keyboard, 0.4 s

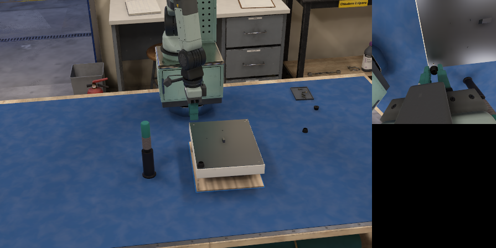R 2 890 1525, 0 100 0, 13 0 -99, 20. Camera 1024, -1 52 85, 100 3 0

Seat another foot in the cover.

> f7 x3
